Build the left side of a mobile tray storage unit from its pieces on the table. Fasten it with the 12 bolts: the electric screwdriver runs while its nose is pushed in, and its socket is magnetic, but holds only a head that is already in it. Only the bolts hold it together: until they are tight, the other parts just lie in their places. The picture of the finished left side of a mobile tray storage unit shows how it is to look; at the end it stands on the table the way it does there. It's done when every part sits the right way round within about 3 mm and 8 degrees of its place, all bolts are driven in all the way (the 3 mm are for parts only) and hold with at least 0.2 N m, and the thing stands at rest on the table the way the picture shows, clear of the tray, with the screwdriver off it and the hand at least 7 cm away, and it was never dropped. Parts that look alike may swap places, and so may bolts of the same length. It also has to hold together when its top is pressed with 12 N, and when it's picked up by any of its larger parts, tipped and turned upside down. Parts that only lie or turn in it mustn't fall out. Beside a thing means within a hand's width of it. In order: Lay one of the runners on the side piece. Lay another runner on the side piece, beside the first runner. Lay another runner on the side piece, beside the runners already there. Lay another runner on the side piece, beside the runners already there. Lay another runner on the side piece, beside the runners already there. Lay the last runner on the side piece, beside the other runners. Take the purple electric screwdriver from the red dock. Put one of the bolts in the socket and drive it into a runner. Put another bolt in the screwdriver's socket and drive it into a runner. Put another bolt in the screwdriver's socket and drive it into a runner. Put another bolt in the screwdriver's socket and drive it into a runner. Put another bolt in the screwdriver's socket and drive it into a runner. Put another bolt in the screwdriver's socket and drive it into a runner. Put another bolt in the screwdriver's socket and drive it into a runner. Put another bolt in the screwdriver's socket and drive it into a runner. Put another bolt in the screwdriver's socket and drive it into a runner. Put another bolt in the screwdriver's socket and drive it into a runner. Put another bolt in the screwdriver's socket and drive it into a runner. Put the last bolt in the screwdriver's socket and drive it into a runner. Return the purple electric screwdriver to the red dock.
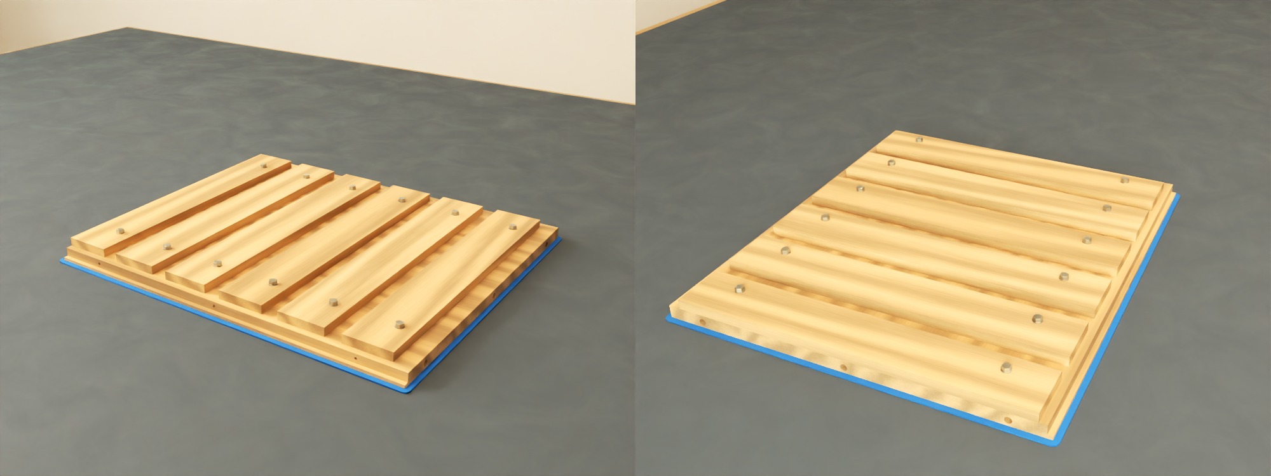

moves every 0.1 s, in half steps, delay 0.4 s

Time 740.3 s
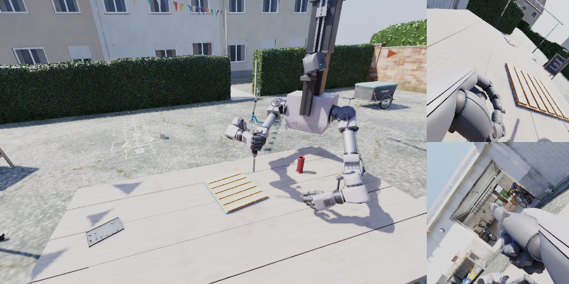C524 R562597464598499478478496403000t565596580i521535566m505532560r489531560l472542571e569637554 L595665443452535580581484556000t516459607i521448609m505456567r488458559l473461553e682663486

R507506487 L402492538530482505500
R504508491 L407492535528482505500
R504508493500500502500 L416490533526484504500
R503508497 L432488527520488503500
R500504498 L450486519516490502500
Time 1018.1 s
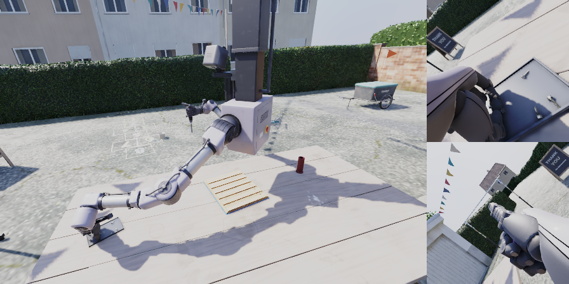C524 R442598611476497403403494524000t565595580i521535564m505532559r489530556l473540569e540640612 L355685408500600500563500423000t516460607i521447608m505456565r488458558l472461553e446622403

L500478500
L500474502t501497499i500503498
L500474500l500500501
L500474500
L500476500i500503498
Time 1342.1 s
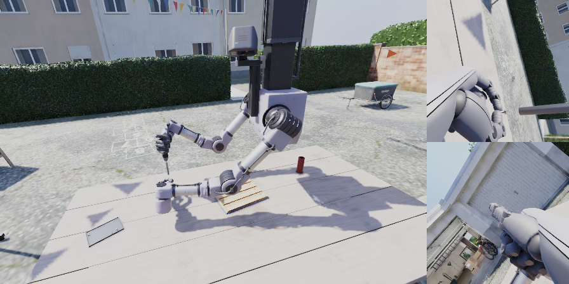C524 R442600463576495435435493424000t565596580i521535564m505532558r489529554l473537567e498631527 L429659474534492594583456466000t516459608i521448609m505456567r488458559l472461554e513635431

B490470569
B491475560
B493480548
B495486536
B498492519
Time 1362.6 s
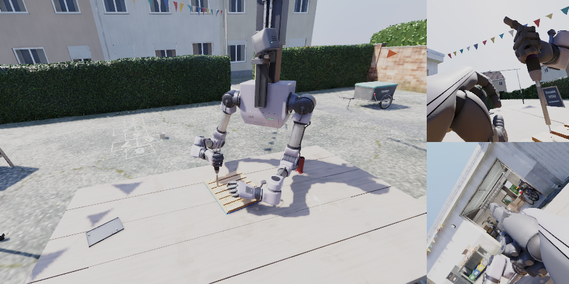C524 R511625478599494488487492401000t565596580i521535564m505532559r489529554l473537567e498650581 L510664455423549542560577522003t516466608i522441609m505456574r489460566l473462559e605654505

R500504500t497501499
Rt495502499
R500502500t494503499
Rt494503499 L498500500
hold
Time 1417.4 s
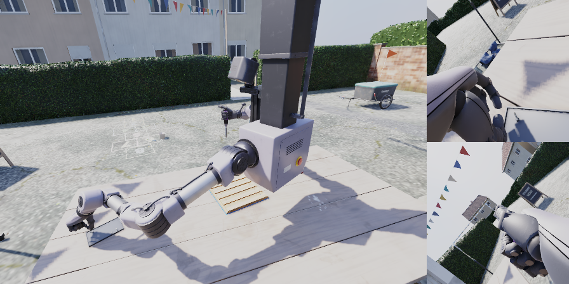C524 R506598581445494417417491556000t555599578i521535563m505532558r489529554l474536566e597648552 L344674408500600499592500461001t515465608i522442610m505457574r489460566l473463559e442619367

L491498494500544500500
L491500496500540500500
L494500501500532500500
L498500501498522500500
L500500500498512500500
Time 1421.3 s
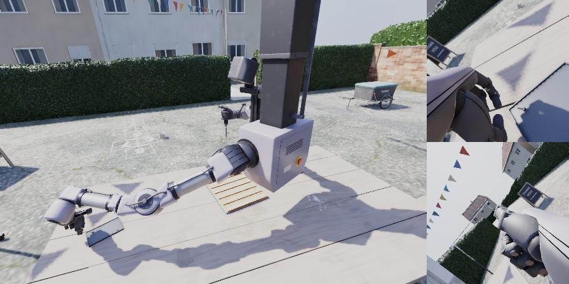C524 R506598581445494417417491556000t555599578i521535563m505532558r489529554l474536566e597648552 L341674406500600500554500416000t515464608i522443610m505457574r489460566l473463559e432623389

L508528516500510500500t500496500
L503524505t501499499i500502499
L500518500t501496497i500505496m500500498r500500498l500500498
L500512500t501493496i499508495m500500497r500500497
L500508502m500500497r500500497l500500497
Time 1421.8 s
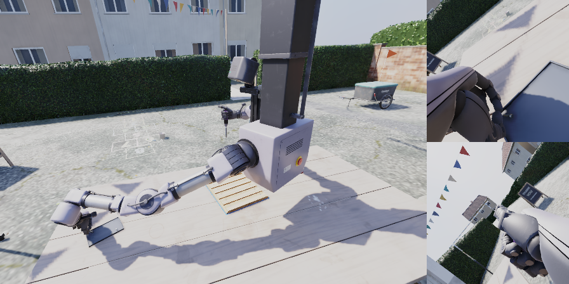C524 R506598581445494417417491556000t555599578i521535563m505532558r489529554l474536566e597648552 L344681412500600500544500410000t515459609i521449610m505457574r489460566l473463559e432625393

L500506500m500500497r500500497
L504504501m500500497r500500497l500500498
L511504498m500500497l500500498
L517504496m500500497r500500497l500500498
L522504495m500500497l500500498
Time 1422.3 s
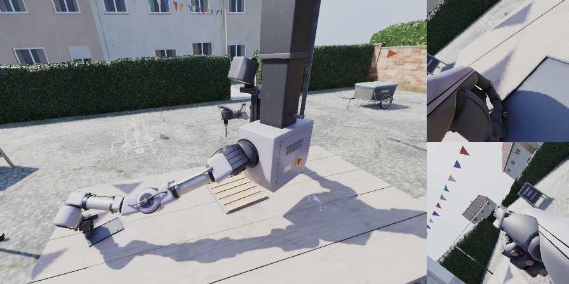C524 R506598581445494417417491556000t555599578i521535563m505532558r489529554l474536566e597648552 L344684412499600500543500410000t515459608i521450609m505456571r489460562l473463556e432625395

L524504496m500500497r500499497l500499498
L524504496m500500497l500499498
L519504498l500499498
L515504499t502494497m500499498r500499499
Lt502497498i500503497m500500502r500500502l500500501
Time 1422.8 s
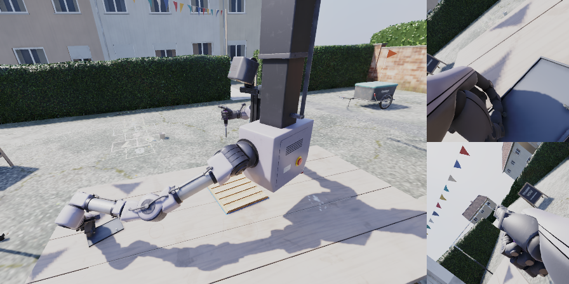C524 R506598581445494417417491556000t555599578i521535563m505532558r489529554l474536566e597648552 L348684411499600500543500410000t514459608i521450610m505456566r489460558l473462553e436628385

L504506501t501502500i500497499m500500506r500501506l500501505
Lt501506501i501493500l500501507
Lm500500506r500501506
Lt500507502m500500506r500500504l500500503
Lt500506502r500500503
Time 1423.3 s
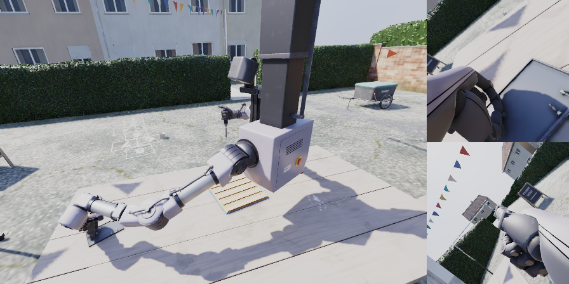C524 R506598581445494417417491556000t555599578i521535563m505532558r489529554l474536566e597648552 L350684410499600500543500410000t515459607i521449609m505456566r488459559l473462553e438627379

Ll500500501
L502506500t500505502
Lt500500501
L500504502
Lt500498500
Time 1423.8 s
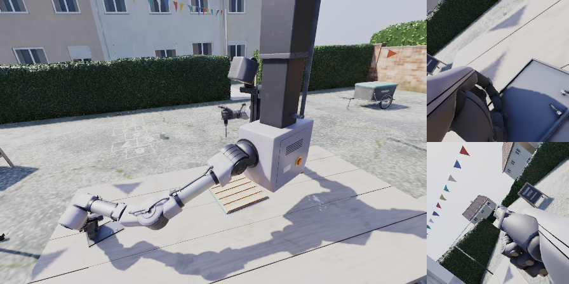C524 R506598581445494417417491556000t555599578i521535563m505532558r489529554l474536566e597648552 L350685410500600500543500410001t516466608i522443609m505456574r489460566l473462559e438628379

hold
hold
Lt499499501
L502504500
Li500499501
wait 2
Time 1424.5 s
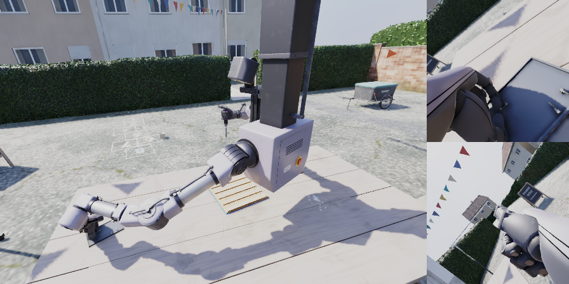C524 R506598581445494417417491556000t555599578i521535563m505532558r489529554l474536566e597648552 L350685410500600500543500410000t516464608i522443609m505456575r489460566l473462560e438628379

Lt499501501
L501506502
Lt499502501
Lt500501500i500500501
Lt501498499i500503499m500500499r500500499l500500499
Lt501495498i500505498m500500497r500500497l500500497
L502504500t501494498i500505497
Lt501495498i500504498m500500497r500500497
L500502500t500496499i500503499m500500497r500500497l500500498
L500504502m500500497l500500498
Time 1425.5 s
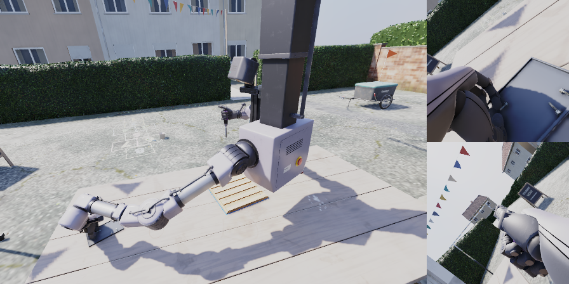C524 R506598581445494417417491556000t555599578i521535563m505532558r489529554l474536566e597648552 L350685411500600500543500410000t516462607i522446608m505456573r489460565l473462559e438628379

L500504502m500500497r500500497l500500498
Lt500498500i500502500m500500497r500499497l500500498
Lt500499500i500501500m500500497l500499498
Lt500497500i500502500m500500497r500499498l500499498
Li500503499m500500497r500499498l500499498
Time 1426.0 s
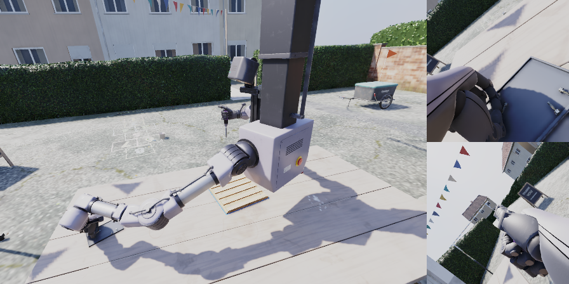C524 R506598581445494417417491556000t555599578i521535563m505532558r489529554l474536566e597648552 L350686411500600500543500410000t516459606i521448607m505456569r489460561l473462555e438628379

hold
Lm500499498r500499499l500499499
Lt501496499r500499499l500499499
L500502500
L500498500l500499499
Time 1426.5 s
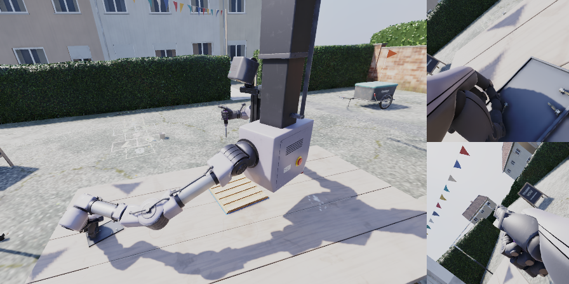C524 R506598581445494417417491556000t555599578i521535563m505532558r489529554l474536566e597648552 L350685411500600500543500410000t516459606i521449607m505456564r488458557l473461552e438628380

L500492500
L500488500i500504499
L500484500
L500482500i500504498
L500506500t501495498i500504498
hold
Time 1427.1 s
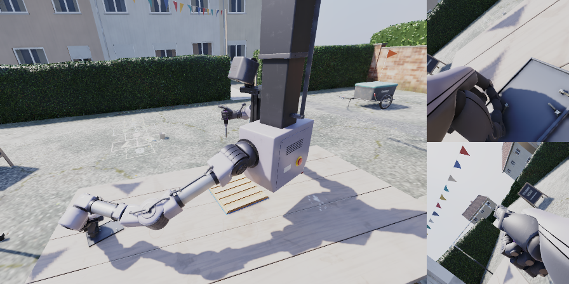C524 R506598581445494417417491556000t555599578i521535563m505532558r489529554l474536566e597648552 L350684411500600500543500410000t516458607i521449608m505455563r488457556l472460551e438627379

hold
hold
Li500505498
L498498500
L500488500t501495498
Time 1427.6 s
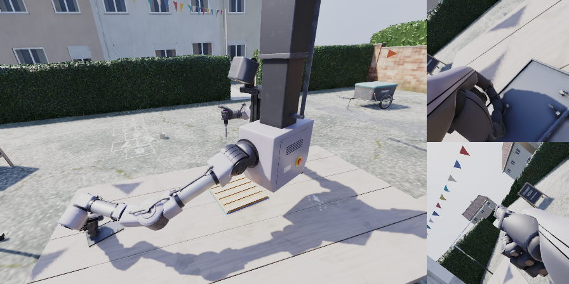C524 R507598581445494417417491556000t555599578i521535563m505532558r489529554l474536566e597648552 L351684411500600500543500410000t516458607i521449608m505455563r488457556l472460551e438627379

L500476502
L498468500t501494497
L499468498
L500468498
L500472500
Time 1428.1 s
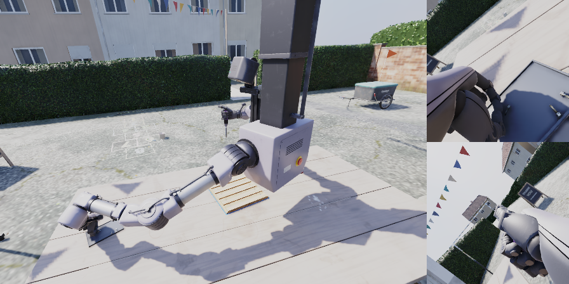C524 R507598581445494417417491556000t555599578i521535563m505532558r489529554l474536566e597648552 L350682411500600500543500410000t516458608i521449609m505455563r488457556l472460551e438626378

L498482500
hold
hold
hold
hold
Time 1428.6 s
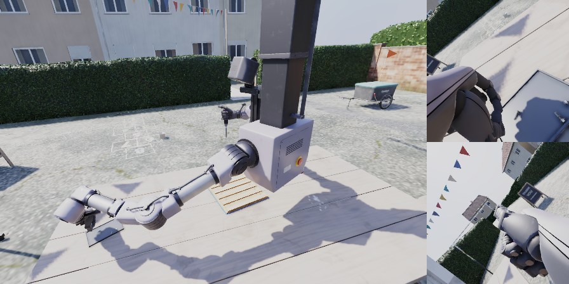C524 R506598581445494417417491556000t555599578i521535563m505532558r489529554l474536566e597648552 L350674410500600500543500410000t515458608i521449609m505455563r488457556l472460551e438622375

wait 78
L499500498500502500500t501496498i500503498m500500501r500500501l500501501
L498498493500506500500t500502500i500497500m500501505r500501505l500501504
L496498491500508500500t500508501i501491501m500502508l501503506
L496498491500510500500t500509501i501491501m500500506r500503507l501502506
L496498491500510500500m500500506r500502506l500501505
L496498491500508500500m500500504r500501505
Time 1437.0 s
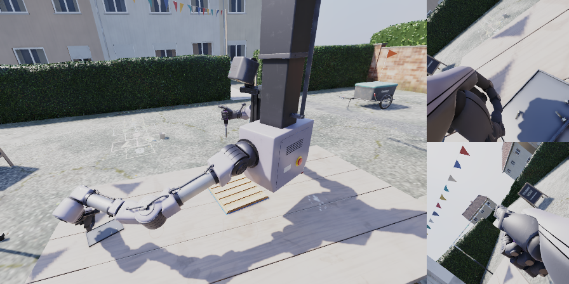C524 R507598581445494417417491556000t555599578i521535563m505532558r489529554l474536566e597648552 L350674409500600500542500409000t515458608i521449609m505456564r488458557l472460552e437622377

L497498495500506500500l500500502
hold
Lm500500501
hold
hold
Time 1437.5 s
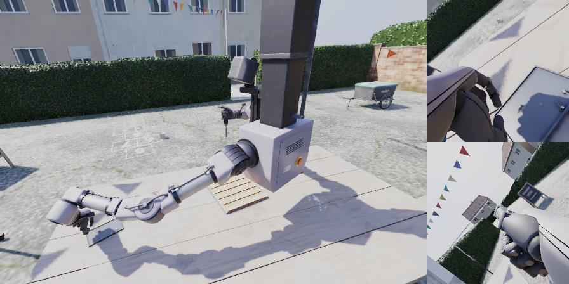C524 R506598581445494417417491556000t555599578i521535563m505532558r489529554l474536566e597648552 L349674407499600500535500406004t515467609i522440610m505457574r489460566l473462559e435623382

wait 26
L501502502500498500500t500498500i500502500
L506514510500488500500t501497499i500502499m500500499
L514526518500476500500t501495498i500505498m500500497r500500498l500500498
L520532521500472500500t501493497i500506497r500500497l500500497
L519532523500472500500t500501501i500499501m500500501r500500501l500500501
L510528517r500500502l500500502
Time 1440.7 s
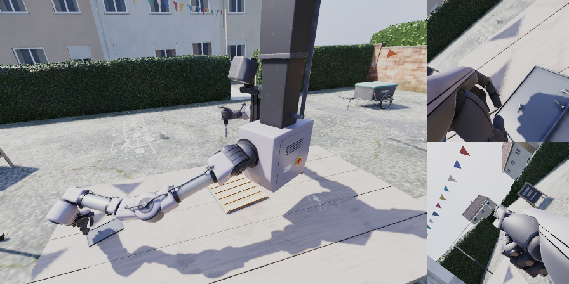C524 R506598581445494417417491556000t555599578i521535563m505532558r489529554l474536566e597648552 L349675408500600500540500408001t516466608i522441609m505457574r489460566l473463560e436623380

L502524509502494500500t499504502l500500502
L500522502
L500516500
L500512500
L500508500
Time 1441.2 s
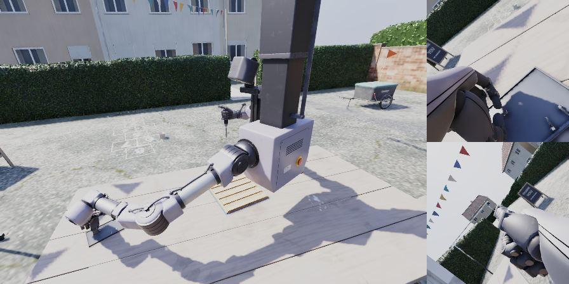C524 R506598581445494417417491556000t555599578i521535563m505532558r489529554l474536566e597648552 L353682412500600500553500415001t516465609i522441610m505457574r489460566l473463560e441623370

L500506500
hold
hold
hold
hold
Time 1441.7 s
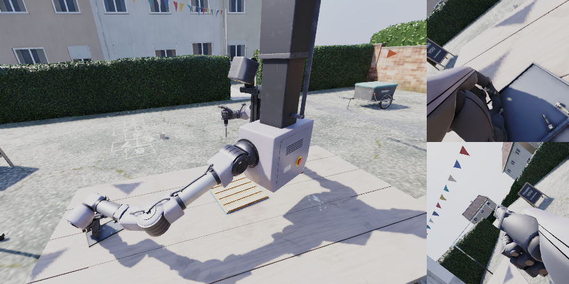C524 R506598581445494417417491556000t555599578i521535563m505532558r489529554l474536566e597648552 L353685412500600500553500416001t515465608i522441609m505457574r489460566l473463560e441624371

Lt500501500
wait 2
L500504500t500501501
hold
L502506500
Lt500498501i500502501
L502504500t500498499i500502499r500500499
Lt500495498i499504498m500500497r500500497l500500498
Lt501494497i500506497
L500504500m500500497r500500497l500500497
Lm500500497r500500497
L500504500t500497500m500500497l500500498
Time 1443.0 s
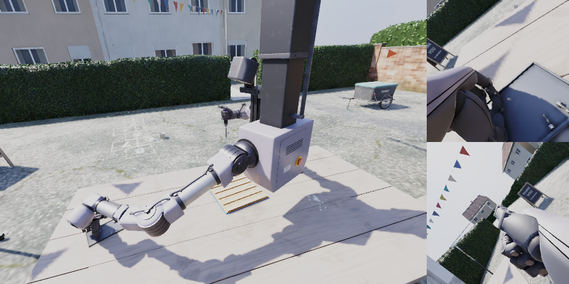C524 R506598581445494417417491556000t555599578i521535563m505532558r489529554l474536566e597648552 L352685412500600500554500416000t516463607i522444608m505457574r489460565l473463559e441625371

Lm500500497r500500497l500500498
Li500503500m500500497r500500497l500500498
Li500503499m500500497l500500498
Lt501496499m500500497r500499497l500499498
Li500503499m500500497l500499498
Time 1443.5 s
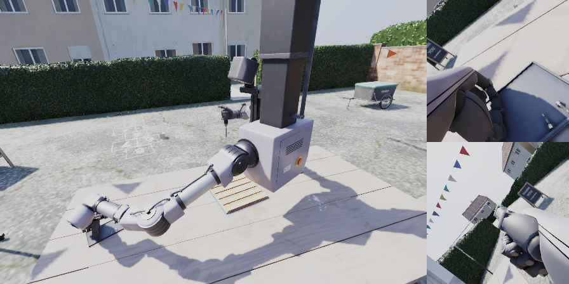C524 R506598581445494417417491556000t555599578i521535563m505532558r489529554l474536566e597648552 L352685412500600500554500416000t516460606i521447607m505457569r489460561l473463556e441625371

Lm500499498l500499498
Lm500499498r500499499
L500502500t501497500m500499499r500498499l500499499
L502500500t500499501i500501500m500500501r500499500
L502498500t500499500m500500502r500500502l500499501
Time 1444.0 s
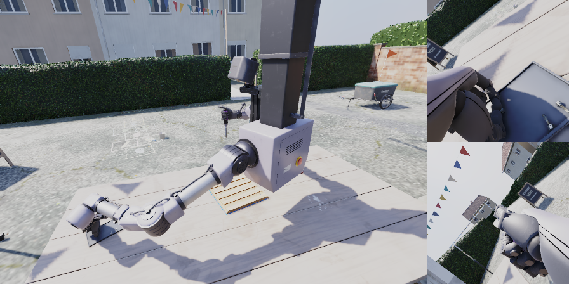C524 R506598581445494417417491556000t555599578i521535563m505532558r489529554l474536566e597648552 L352685412500600500553500416000t516460606i521447608m505456564r488459557l473462553e441625371

L500494500i500502499m500500503r500501503l500500502
L500488500t501498500i500503499
L500484500
L500482500r500500501
L500478500i500503498m500501501
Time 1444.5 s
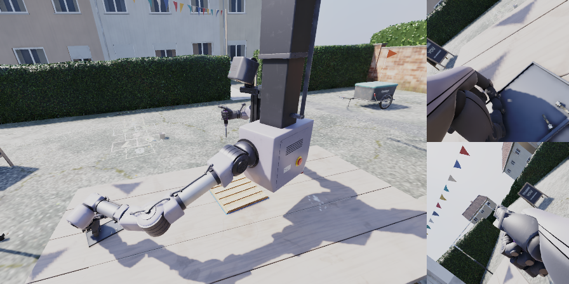C524 R506598581445494417417491556000t555599578i521535563m505532558r489529554l474536566e597648552 L353685412500600500553500416000t516459607i521447608m505456565r488458557l472461552e441624371

L500474502t501497499
L500474502i500504498
L500476500
L500478500
L500484500
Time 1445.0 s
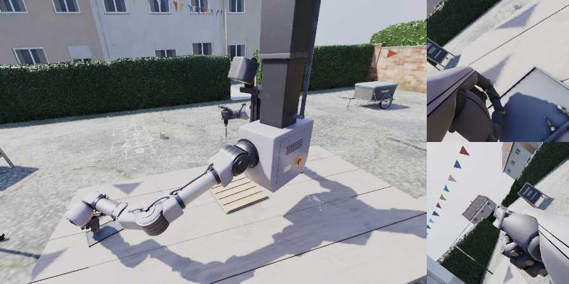C524 R506598581445494417417491556000t555599578i521535563m505532558r489529554l474536566e597648552 L353680412500600500553500415000t516459607i521448609m505456567r488458559l473461553e441620369

L500492500
hold
hold
hold
hold
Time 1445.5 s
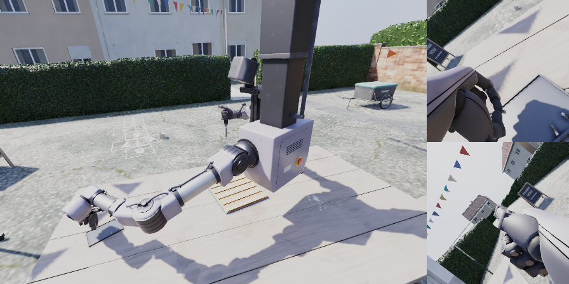C524 R506598581445494417417491556000t555599578i521535563m505532558r489529554l474536566e597648552 L353675412500600500553500415000t516459608i521448609m505456567r488458560l473461553e441616367

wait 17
Li500504497
hold
hold
hold
hold
hold
R500498500
R500494500 L500494500
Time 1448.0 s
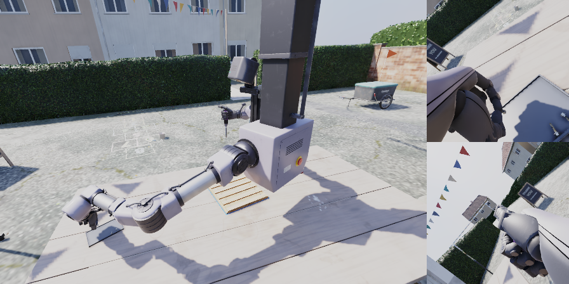C524 R506598581445494417417491556000t555599578i521535563m505532558r489529554l474536566e597648552 L353675412500600500553500416000t516459608i521448609m505456567r488458560l473461553e441616367

R500482500e500484500 L500484500
R500470500e500470500 L500470502
R500458500e500456498 L498458501
R500450502e500448498 L500450502
R500440502e500438500 L500442500e500444502
R500434500e500430498 L500434500e500434502
R500428500e503422497 L500430500e501430504
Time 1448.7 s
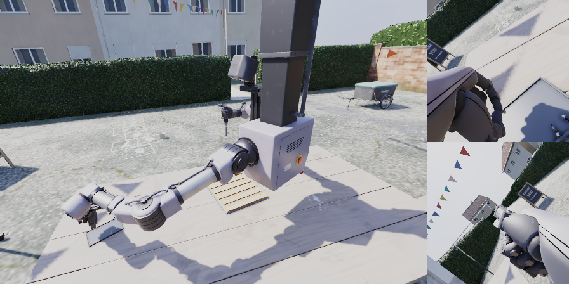C524 R507593581445494417417491556000t555600578i521535563m505532558r489529554l474536566e597643553 L353670412500600500553500415000t516459608i521448609m505456567r488458560l473461553e441610367

R500426500e503416495 L500428500e501426504
R498426500e504410491 L500426500e502426509
R498428500e507404487 L500426500e503426511
R498432500e510404484 L502434500e503432511
R498442500e513408481 L502444500e505440514
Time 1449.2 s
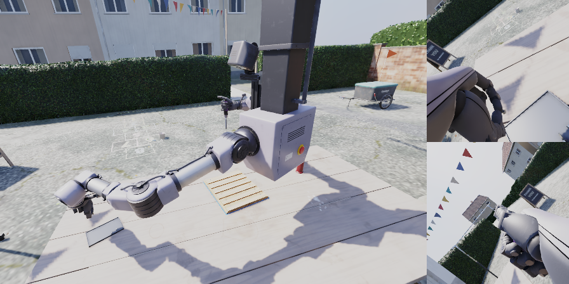C524 R507577581445494417417491556000t555600578i521535563m505532558r489529554l474535566e596628554 L352654412500600500553500415000t516459608i521448609m505456567r488458560l473461553e440594366

R498450500e515410479 L502450500e504446515
R498462500e516420477 L500460500e504460515
R498470500e516430477 L500470500e504470515
R498484500e515446479 L500484500e504482515
Re513462482 L502496500e505492514
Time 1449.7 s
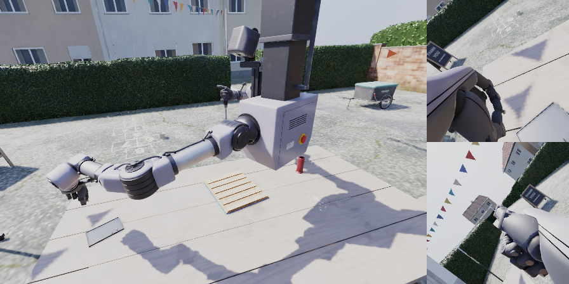C524 R507559581445494417417491556000t555600578i521535563m505532558r489529554l474535566e595614555 L353636412500600500553500415000t516459608i521448609m505456567r488458560l473461553e440577366

R500500500e509474488
hold
hold
hold
hold
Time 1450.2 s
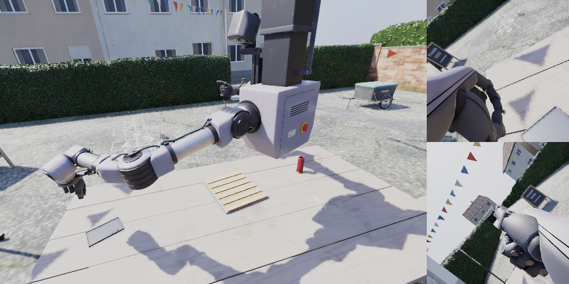C524 R506554581445494417417491556000t555600578i521535563m505532558r489529554l474535566e597605553 L353632412500600500553500415000t516459608i521448609m505456567r488458560l473461553e441573367

hold
hold
hold
hold
hold
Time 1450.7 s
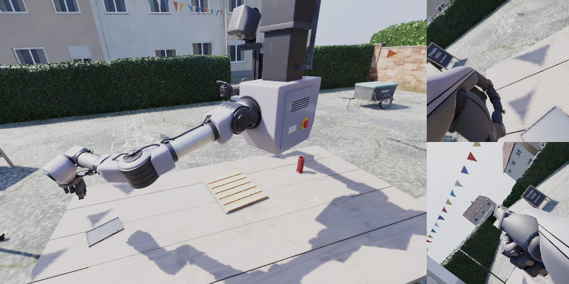C524 R507555581445494417417491556000t555600578i521535563m505532558r489529554l474535566e597605552 L353632412500600500553500416000t516459608i521448609m505456567r488458560l473461553e441573367

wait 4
Lt501498499
hold
hold
hold
L501500502
R497502497 L508502510501500496500
R491506494502498500500 L517506523502498492500
R488508491 L529510540505498487500
R488508491500498498500 L542512558506498483500
R485514486500496498500 L552512574507496479500
R481518483500494500500 L558514582508496475500
R478520480502494500500 L560516583509496473500
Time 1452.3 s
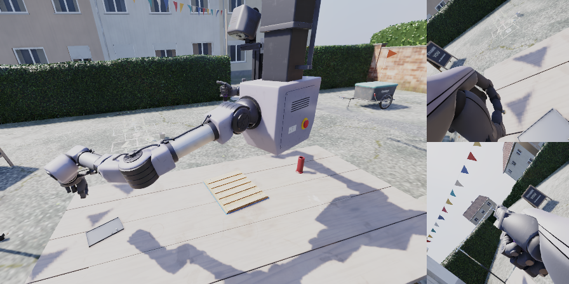C524 R505556580445494417417491555000t555600578i521535563m505532558r489529554l474535566e596606552 L355633415503600501554499416000t516459607i521448609m505456567r488458560l473461553e441574367

R475520477502494499500 L562518583511496474500
R474524473502494499500 L561516587511496474500
R470528470500494498500 L561514587509496473500
R466530469500494500500 L563514589509496473500
R466530471502494500500 L561516587511496474500
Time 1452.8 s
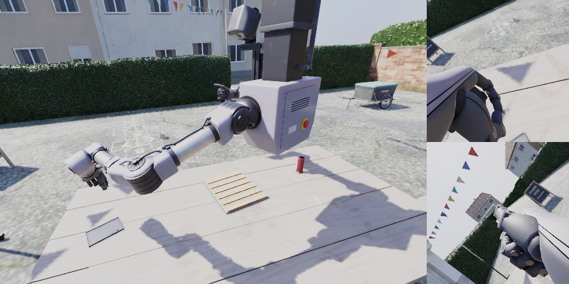C524 R501560576449494414415491552000t555600578i521535563m505532558r489529554l474535566e590609549 L371636435524597508556493417000t516459607i521448609m505456567r488458560l473461553e442583371

R468530472502492499500 L560520583511496474500
R468530470502492499500 L563522581509496473500
R467530467502494499500 L566524584509496473500
R469530468500494498500 L566524584511496474500
R468528470500492500500 L562520585511496474500
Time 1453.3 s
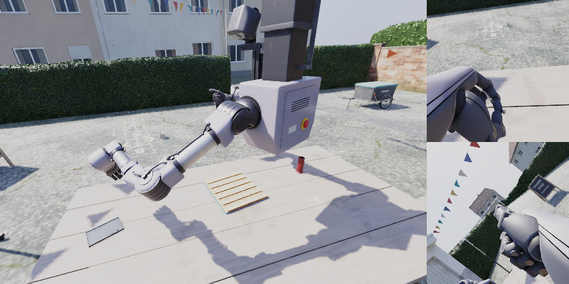C524 R492569568455494411412491546000t555600578i521535563m505532558r489529554l474535566e581614542 L390641459547586517557485419000t516459607i521448609m505456567r488458560l473461553e445599382

R466530469502492500500 L559518588509496473500
R464530471502492499500 L560518591509496473500
R464532471502494499500 L563520587508496475500
R466530471502494499500 L564518584510496476500
R466530469502492499500 L565518586511496474500
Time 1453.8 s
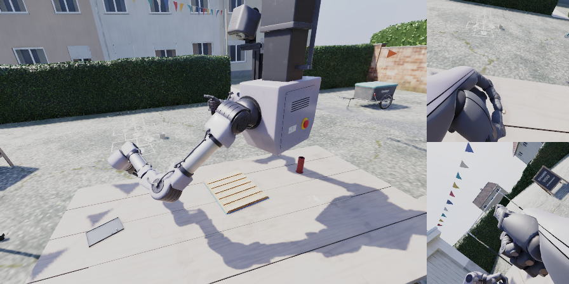C524 R483577559461494408409491540000t555600578i521535563m505532558r489529554l474535566e572617535 L407646481566571526555478419000t516459607i521448609m505456567r488458560l473461553e451613397

R466528469502492500500 L564518586509496473500
R468528472502494500500 L564518586508496475500
R470530472500494498500 L562520585508494475500
R470530472500494498500 L564522586511494474500
R471528474502494500500 L564524586511496474500
